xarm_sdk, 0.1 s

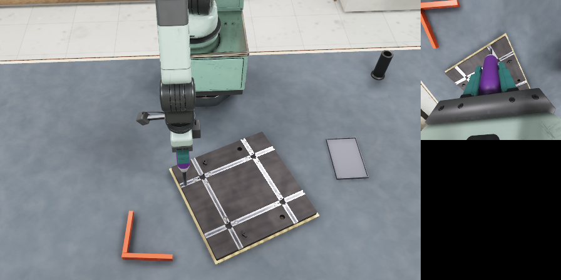R 401 -70 184, 0 0 -100, -100 -4 0, 34. Camera 1001 -31 1071, -58 3 -81, 5 100 0
arm.set_servo_cartesian([400.7, -70.0, 184.3, 179.9, -0.1, -87.8])
arm.set_gripper_position(306)

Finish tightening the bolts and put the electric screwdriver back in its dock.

arm.set_servo_cartesian([400.6, -69.6, 178.5, 180.0, -0.1, -87.8])
arm.set_gripper_position(222)
